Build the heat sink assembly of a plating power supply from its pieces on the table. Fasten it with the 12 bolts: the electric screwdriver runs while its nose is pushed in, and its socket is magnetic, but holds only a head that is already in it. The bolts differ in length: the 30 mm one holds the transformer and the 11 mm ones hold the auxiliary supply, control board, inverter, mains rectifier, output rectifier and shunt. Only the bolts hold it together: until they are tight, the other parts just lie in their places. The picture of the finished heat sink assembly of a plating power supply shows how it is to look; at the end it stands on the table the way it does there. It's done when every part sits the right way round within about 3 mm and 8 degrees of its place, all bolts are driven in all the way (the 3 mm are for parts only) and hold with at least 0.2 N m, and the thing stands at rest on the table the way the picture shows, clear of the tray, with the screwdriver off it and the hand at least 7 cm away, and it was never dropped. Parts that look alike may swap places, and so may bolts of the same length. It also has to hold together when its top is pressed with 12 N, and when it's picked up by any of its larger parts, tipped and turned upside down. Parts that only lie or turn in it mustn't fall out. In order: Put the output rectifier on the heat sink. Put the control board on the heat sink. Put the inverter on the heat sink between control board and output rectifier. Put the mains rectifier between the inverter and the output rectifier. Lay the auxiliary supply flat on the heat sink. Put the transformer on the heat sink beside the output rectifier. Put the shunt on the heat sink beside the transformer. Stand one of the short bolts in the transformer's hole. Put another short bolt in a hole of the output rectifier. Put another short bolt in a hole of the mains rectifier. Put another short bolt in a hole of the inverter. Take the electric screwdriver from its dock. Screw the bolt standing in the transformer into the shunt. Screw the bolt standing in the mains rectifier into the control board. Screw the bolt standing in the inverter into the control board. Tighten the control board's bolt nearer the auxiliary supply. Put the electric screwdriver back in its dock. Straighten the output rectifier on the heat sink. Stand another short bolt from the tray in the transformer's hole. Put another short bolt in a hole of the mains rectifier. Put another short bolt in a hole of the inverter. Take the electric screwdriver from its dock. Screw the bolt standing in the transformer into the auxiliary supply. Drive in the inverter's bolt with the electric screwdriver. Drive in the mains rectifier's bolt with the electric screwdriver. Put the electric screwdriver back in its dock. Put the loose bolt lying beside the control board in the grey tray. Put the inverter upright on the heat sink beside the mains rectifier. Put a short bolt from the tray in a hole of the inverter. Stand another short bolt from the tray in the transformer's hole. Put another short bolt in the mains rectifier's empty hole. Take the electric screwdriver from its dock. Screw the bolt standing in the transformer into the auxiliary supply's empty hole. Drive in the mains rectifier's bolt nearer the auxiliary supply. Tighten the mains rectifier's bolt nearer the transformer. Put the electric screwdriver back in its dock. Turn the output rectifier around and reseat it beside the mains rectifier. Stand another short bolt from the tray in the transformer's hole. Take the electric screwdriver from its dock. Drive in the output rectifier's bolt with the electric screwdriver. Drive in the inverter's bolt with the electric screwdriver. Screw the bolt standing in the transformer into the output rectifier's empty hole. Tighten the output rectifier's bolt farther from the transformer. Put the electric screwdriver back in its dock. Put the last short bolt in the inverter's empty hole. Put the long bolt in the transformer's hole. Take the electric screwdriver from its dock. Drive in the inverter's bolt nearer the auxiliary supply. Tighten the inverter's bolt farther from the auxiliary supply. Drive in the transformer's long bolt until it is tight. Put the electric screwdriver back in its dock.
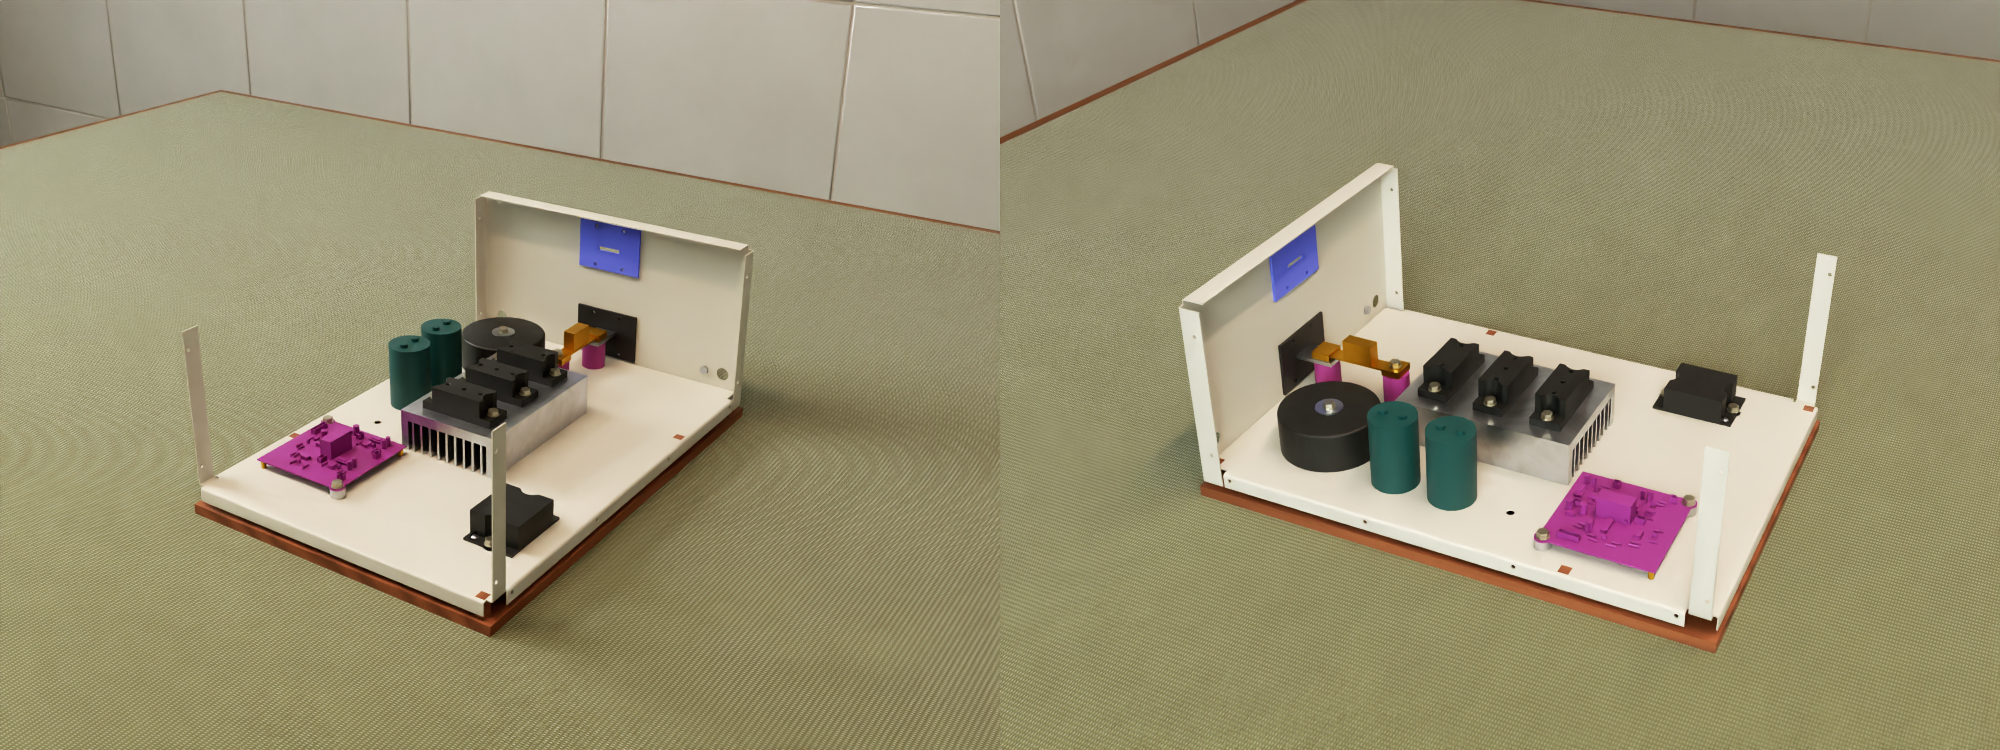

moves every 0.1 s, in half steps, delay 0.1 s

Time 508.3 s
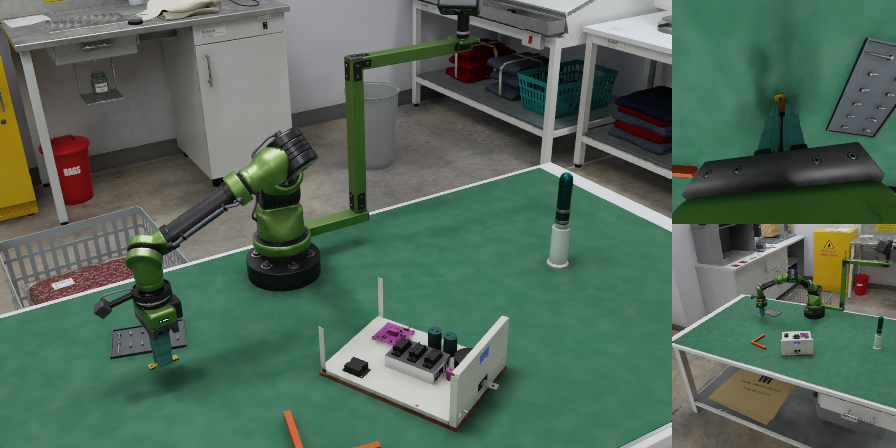C527 R413714538500600499442500581007e476625570

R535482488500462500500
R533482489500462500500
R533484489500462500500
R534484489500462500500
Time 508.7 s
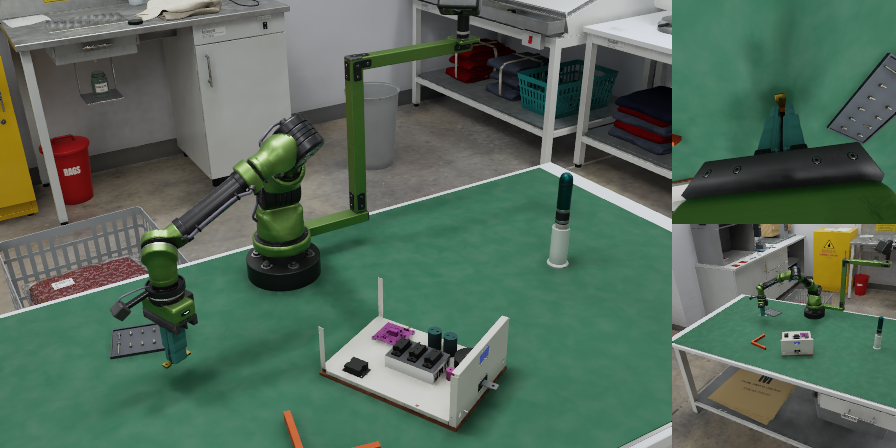C527 R420711535500600499421500562007e479621574

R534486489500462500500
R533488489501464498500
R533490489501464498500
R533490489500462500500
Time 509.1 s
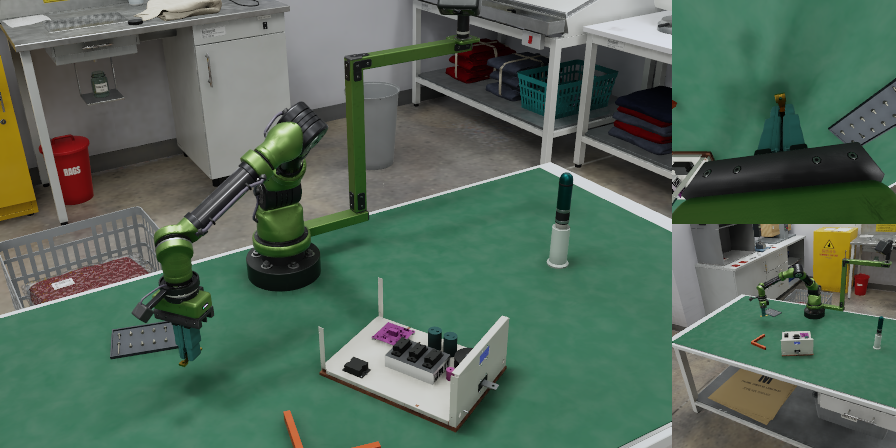C527 R427708533500600500408500538007e481617578

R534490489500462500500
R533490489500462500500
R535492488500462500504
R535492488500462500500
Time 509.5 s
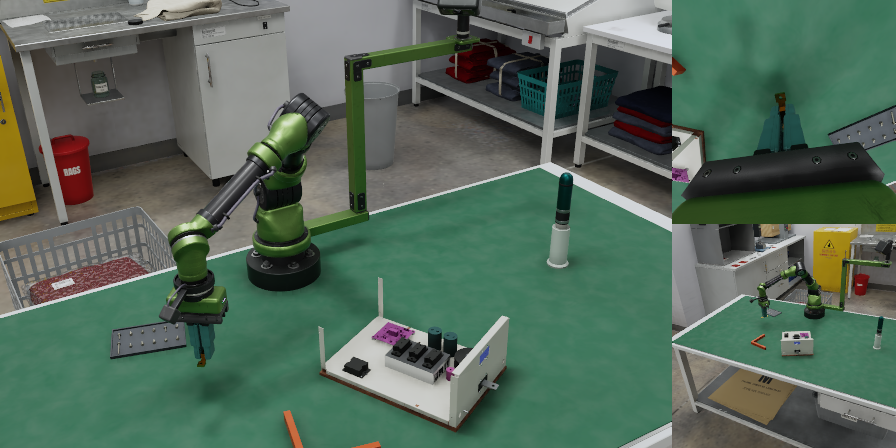C527 R435706531500600500401500510007e482614582

R535494488500462500500
R534494489500462500500
R536494490500462500500
R534494491500462500500
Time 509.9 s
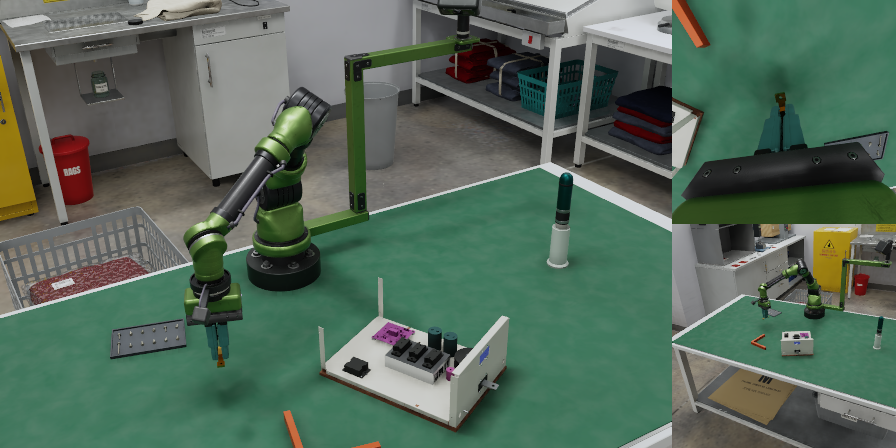C527 R442704528500600500402500482007e483612585

R534494491500462500500
R534496491500462500500
R536496492500464500500
R534496491500464500500
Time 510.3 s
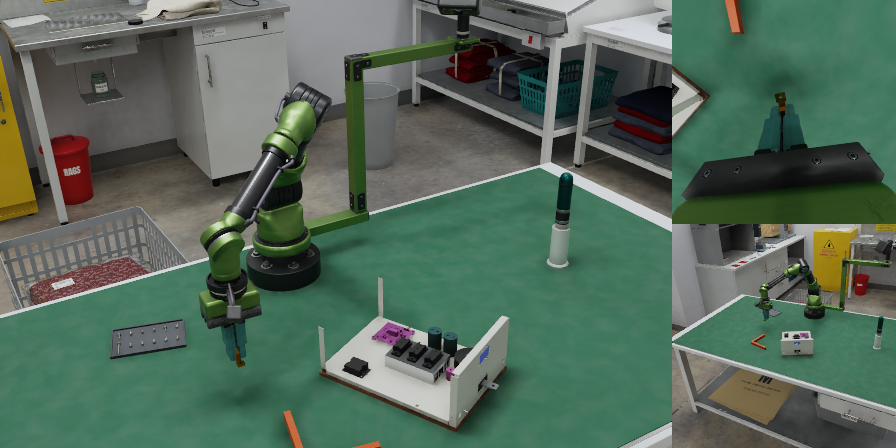C527 R450703527500600500411500455007e483610587

R532496491501462498500
R532496491501462498500
R534498491498462499500
R534500491500462500500
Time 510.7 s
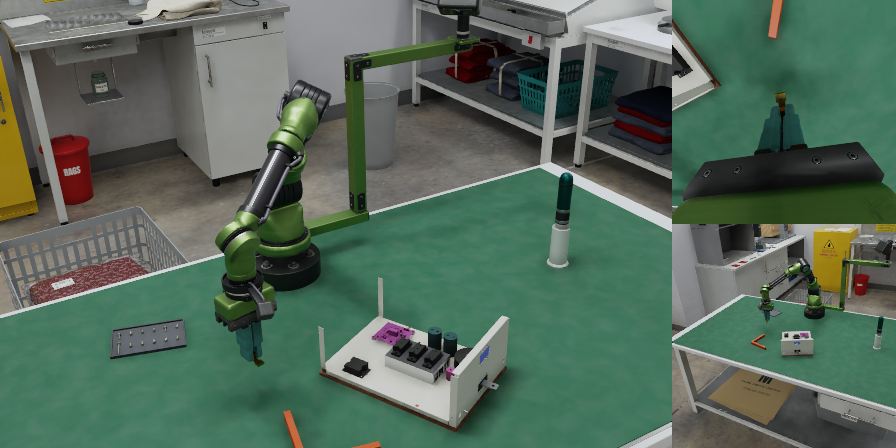C527 R457703525500600500427500432007e483609588

R533500493500462500500
R533500495500462500500
R535500496500462500500
R535498496500464500500
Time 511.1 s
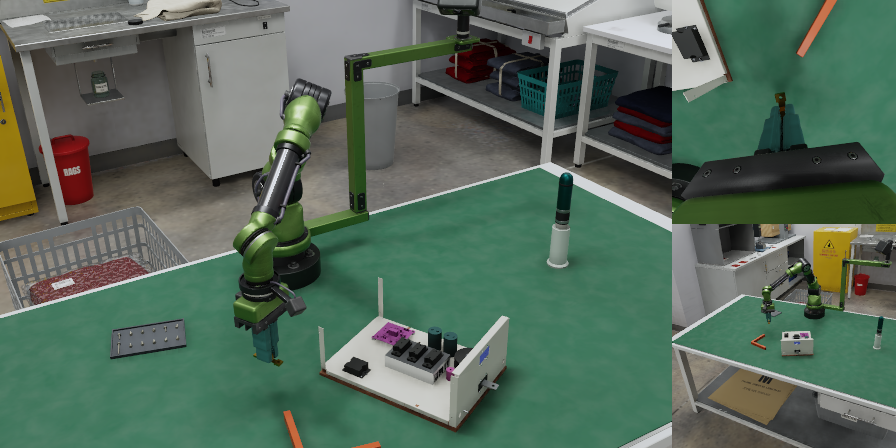C527 R464703524500600500449500414007e484609589

R535498494500462500500
R535498494500462500500
R535500494501462498500
R535500496501462498500
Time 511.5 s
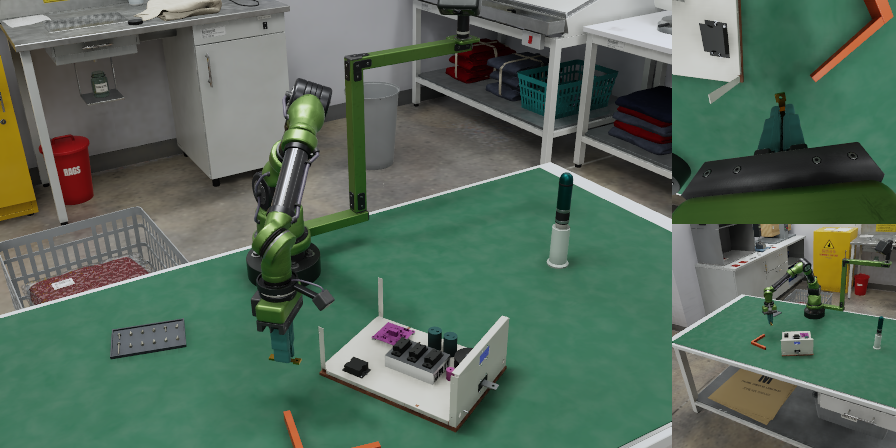C527 R472702522500600500475500403007e484609590

R534500498500462500500
R536500498498462499500
R536500498500462500500
R534500498500464500500
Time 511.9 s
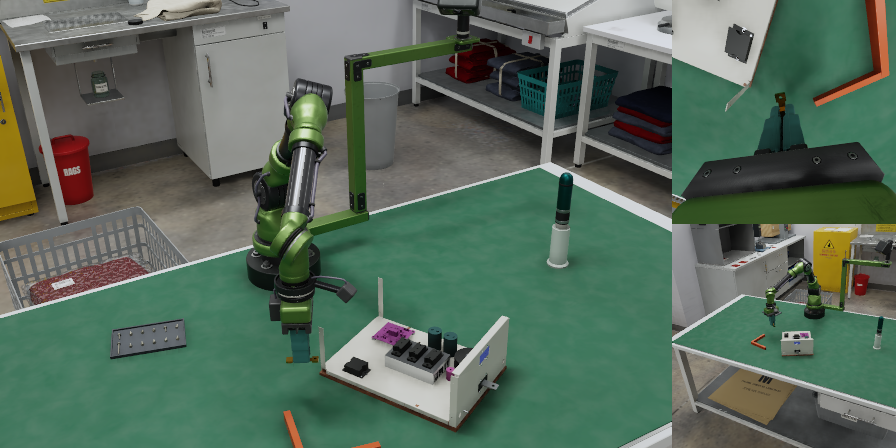C527 R479702522501600500504500400007e485609590

R534502498500464500500
R536502498500462500500
R536500498500462500500
R536500498500462500500
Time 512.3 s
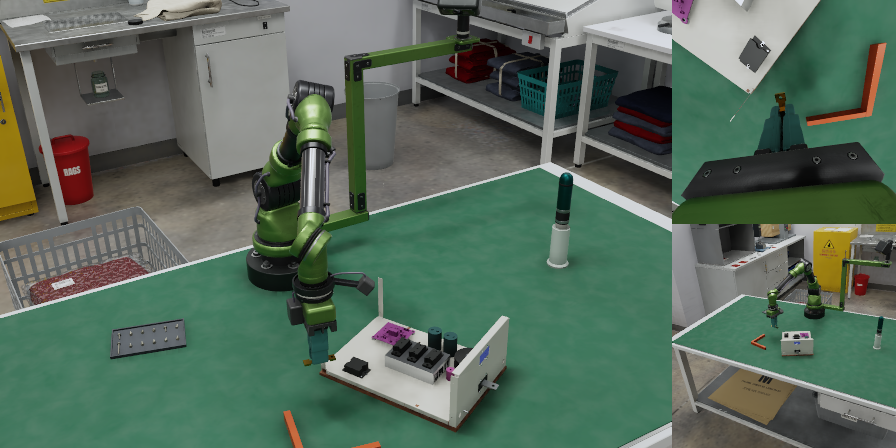C527 R487703522500600500531500405007e486609590

R534500498500462500500
R534500498501462498500
R534500500501462498500
R534502500500464500500
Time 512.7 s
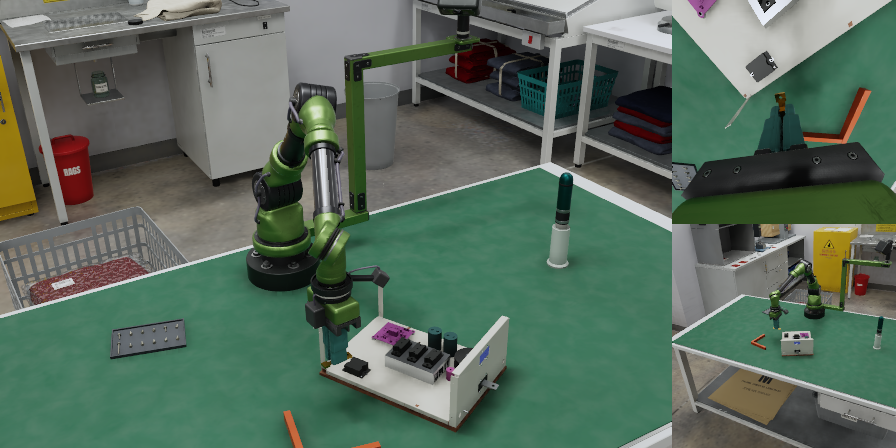C527 R494703521501600500557500418007e486610590

R535502500500462500500
R537504503500462500500
R535502502500462500500
R535502502500462500500
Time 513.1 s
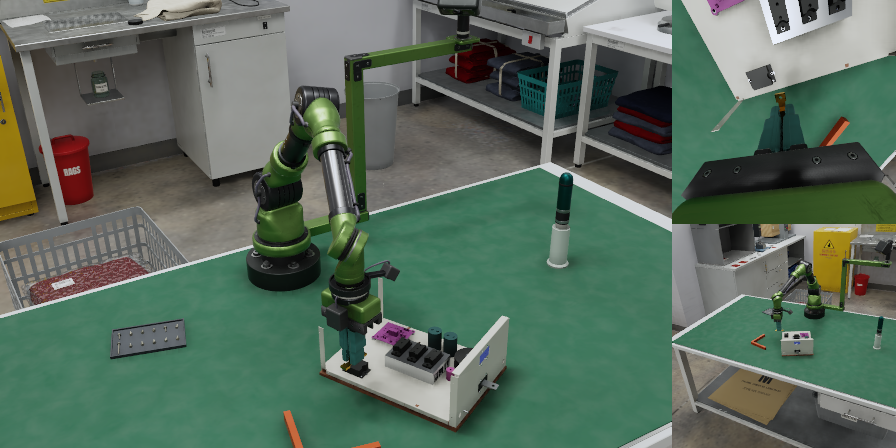C527 R502703522500600500577500437007e488611589

R535502500500462500500
R535502500500462500500
R535502502500462500500
R533502502500464500500
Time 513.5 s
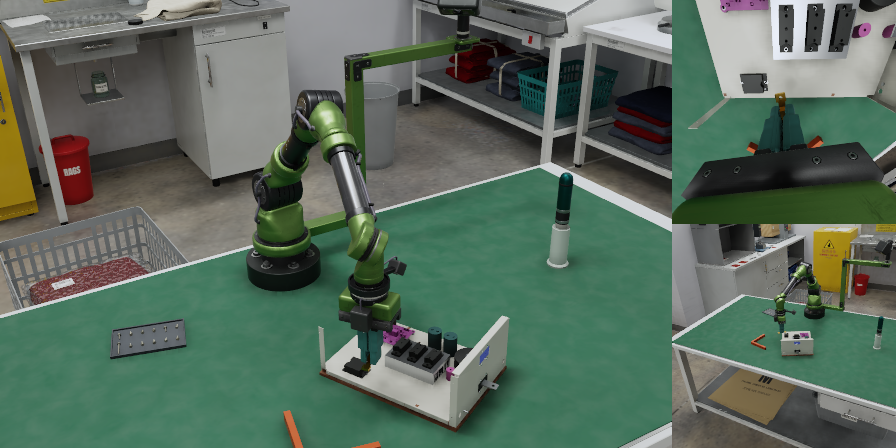C527 R509704522500600501592500461007e489612588

R535502502500462500500
R535502502501462498500
R537502503501462498500
R537504503500464500500
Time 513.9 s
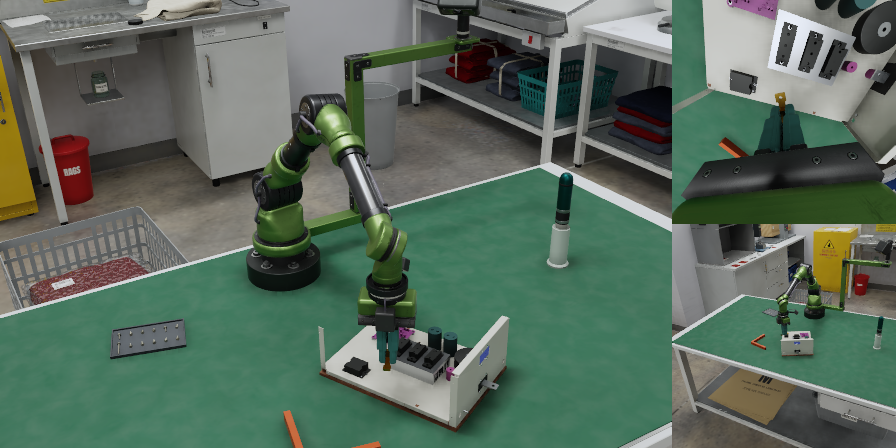C527 R516704522500600501599500488007e490614587

R539504503500462500500
R536504505500462500500
R535502502500462500500
R535504502500462500500
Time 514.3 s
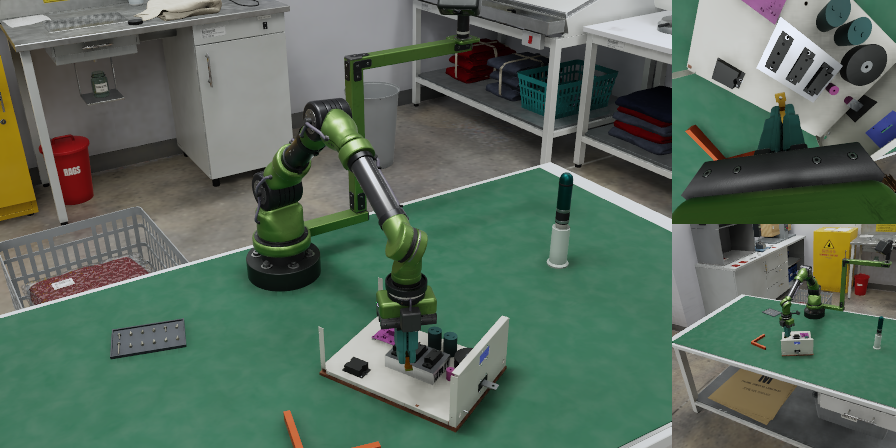C527 R524705523500600501599500516007e492616585

R534502504500462500500
R536502505500462500500
R536502505500462500500
R536500505501464498500
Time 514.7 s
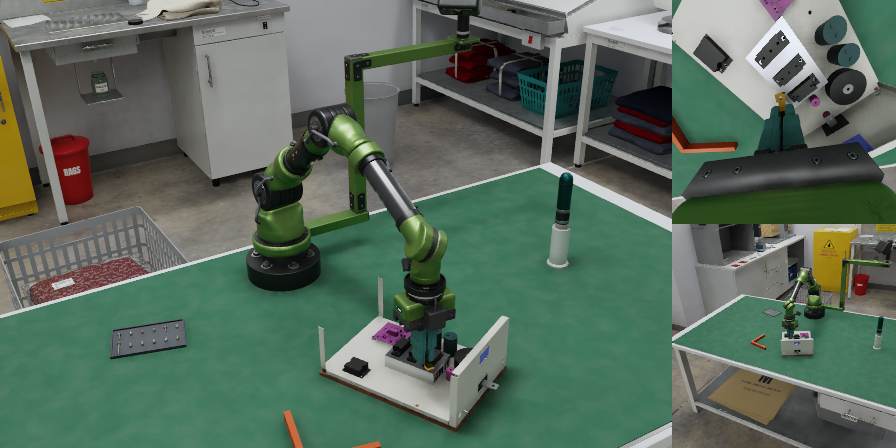C527 R532705523499600501590500544007e495618584

R534502504501464498500
R532502503500464500500
R524502503498474499500
hold
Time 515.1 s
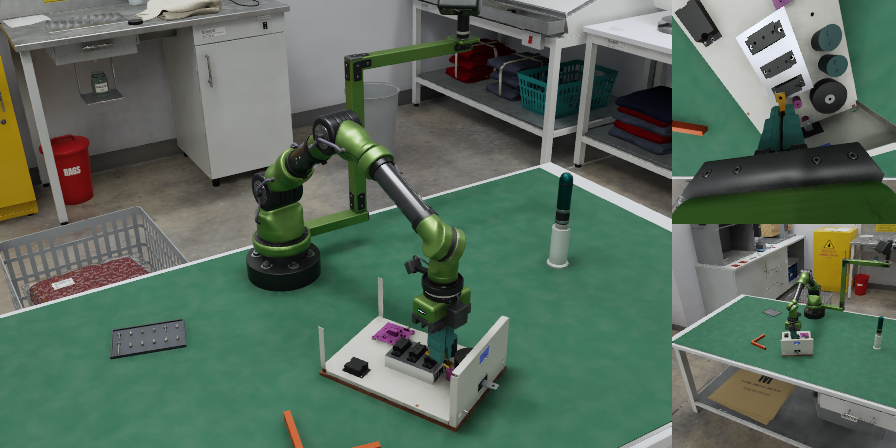C527 R539706524500600501575500566007e497621583

hold
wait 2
R502500501502496501500
R514500502502484501500
R527504502500472500500
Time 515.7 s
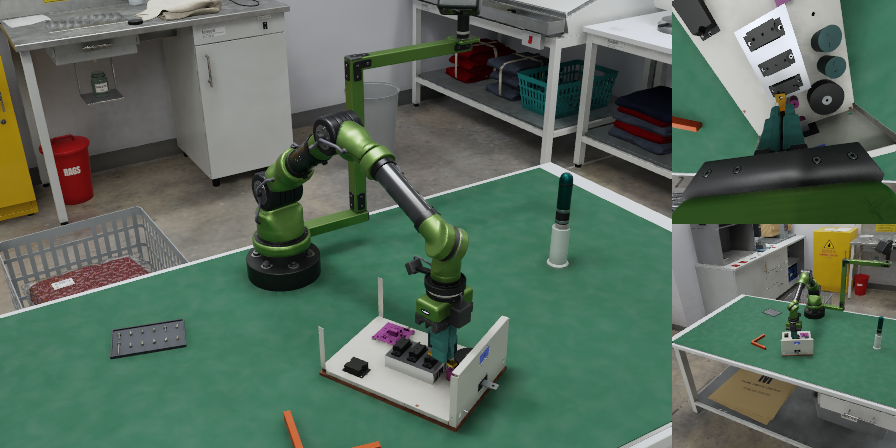C527 R540706524500600501573500568007e497622583

R530512503500472500500
R525520499500478500500
R520524496500488500500
R517524493
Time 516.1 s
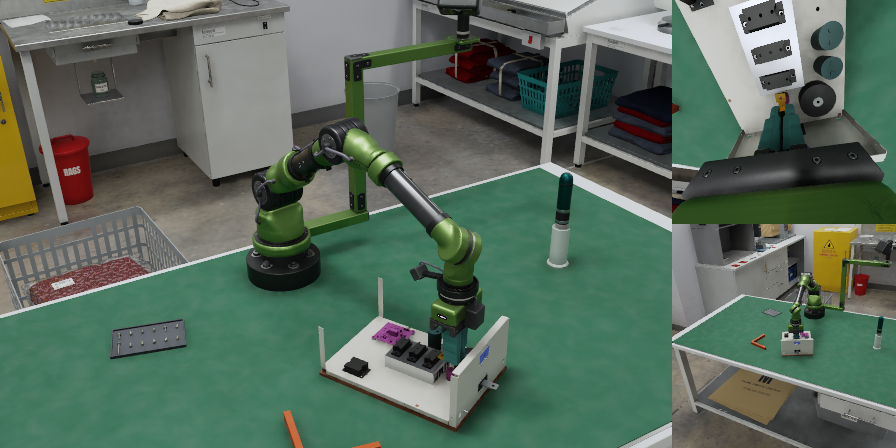C527 R545708524499600501559500580007e500625581

R513518491498498499500
R508510494
R505506497
hold
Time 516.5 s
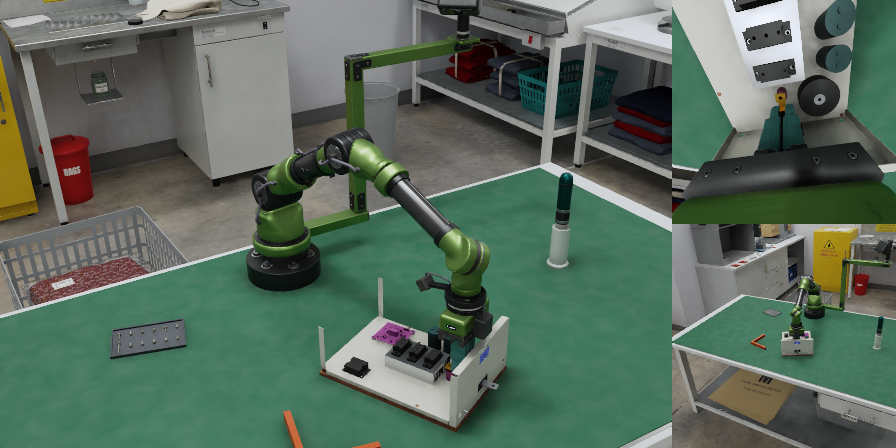C527 R548712523499600500557500582007e502629579

hold
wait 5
R500502500
R500504500
R500506500
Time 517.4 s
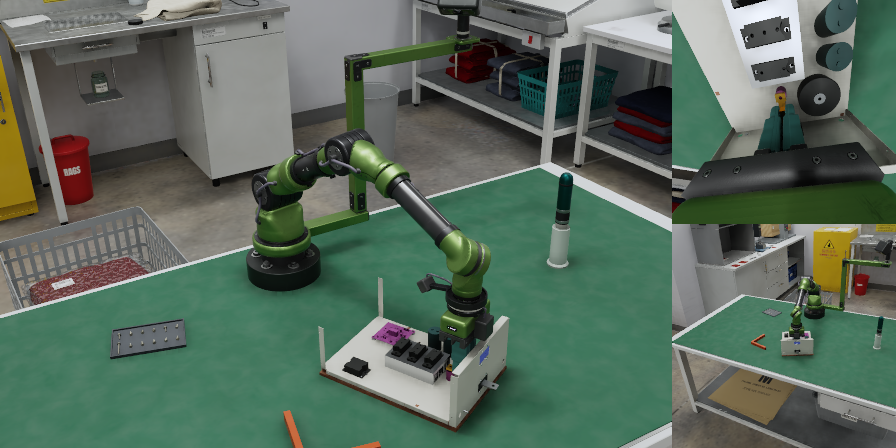C527 R548713523500600500558500582007e502630579

R500506500
R500506500
hold
R500504500
R500502500
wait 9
R500502500500500500509
hold
R500502500502500501514
R500502500502500501507
